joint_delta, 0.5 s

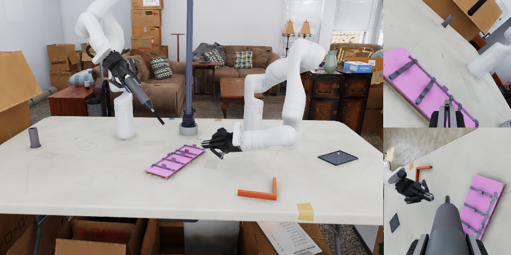R joints 31 -10 42 125 -45 58 24, 376 -199 338, 30 64 -71, -5 -73 -68, 38. L joints -17 65 -21 89 -44 77 101, 454 101 122, -41 -87 -26, -72 13 68, 2. Camera 1581 92 585, -94 -4 -33, -5 100 0

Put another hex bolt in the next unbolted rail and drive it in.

R500499502500498502503490 L515576416440493486664498
